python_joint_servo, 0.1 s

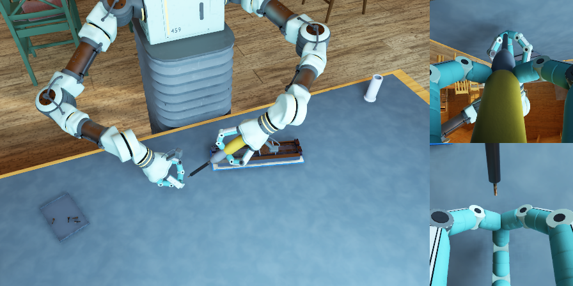R joints 49 48 -61 96 -113 71 -118, 516 -178 37, 15 57 -81, 71 -64 -31, 0, tips 0 -7 132, 6 2 133, -5 2 133. L joints 85 18 -96 66 -67 74 18, 548 -42 163, -24 -68 -69, 95 -2 -31, 25, tips 0 21 131, 17 -10 132, -18 -10 131. Torso joints 346. Base. Camera 1218 -331 986, -63 24 -73, 36 93 0
right.servo_j([0.863, 0.844, -1.072, 1.672, -1.976, 1.235, -2.054])
right.gripper.move(0.000)
right.move_thumb(0.000, -0.007, 0.132)
right.move_index(0.006, 0.002, 0.133)
right.move_middle(-0.005, 0.002, 0.133)
left.servo_j([1.478, 0.323, -1.674, 1.157, -1.176, 1.296, 0.319])
left.gripper.move(0.025)
left.move_thumb(0.000, 0.021, 0.131)
left.move_index(0.017, -0.010, 0.132)
left.move_middle(-0.018, -0.010, 0.131)
torso.move(0.346)
base.move(0.000, 0.000, 0.000)

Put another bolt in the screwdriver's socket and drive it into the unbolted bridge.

right.servo_j([0.875, 0.891, -1.052, 1.684, -1.961, 1.277, -1.952])
right.gripper.move(0.011)
right.move_thumb(0.000, 0.007, 0.121)
right.move_index(-0.014, -0.008, 0.113)
right.move_middle(0.015, -0.009, 0.113)
left.servo_j([1.526, 0.357, -1.687, 1.236, -1.215, 1.282, 0.309])
left.gripper.move(0.010)
left.move_thumb(0.001, 0.007, 0.122)
left.move_index(-0.003, 0.003, 0.115)
left.move_middle(-0.002, -0.002, 0.119)
